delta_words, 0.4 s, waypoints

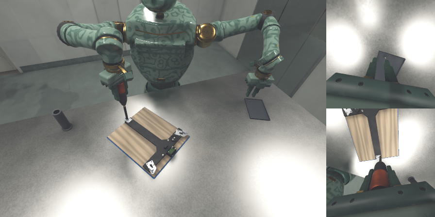R -165 439 483, -2 100 0, -58 -1 -82, 35. L 469 590 651, -2 100 2, 100 2 -6, 22. Base. Camera 643, 0 73 68, 100 0 0

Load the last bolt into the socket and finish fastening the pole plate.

R up 1 close 10 L right 10 down 19 tipnear 1 cw 2 tipright 1 B500500500
